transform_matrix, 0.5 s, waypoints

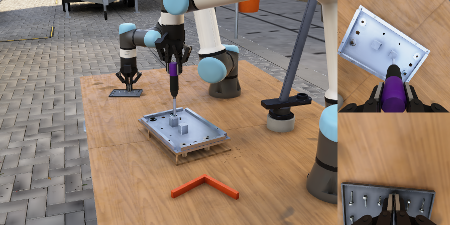R 483 -588 788, 4 -1 -100, -96 26 -4, 2. L 389 -56 1017, 0 0 -100, 71 -71 0, 31. Camera 708 1235 1393, -21 -90 -38, -97 24 -4
right matrix: -0.264 -0.964 0.036 0.483 -0.965 0.264 -0.013 -0.588 0.003 -0.038 -0.999 0.788; gripper: 0.002
left matrix: 0.709 0.705 0.001 0.389 0.705 -0.709 -0.001 -0.056 0.000 0.001 -1.000 1.017; gripper: 0.031

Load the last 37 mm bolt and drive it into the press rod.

right matrix: -0.273 -0.962 0.031 0.481 -0.962 0.273 -0.012 -0.586 0.003 -0.033 -0.999 0.796; gripper: 0.000
left matrix: 0.709 0.705 0.002 0.389 0.705 -0.709 -0.003 -0.056 -0.001 0.004 -1.000 1.013; gripper: 0.000
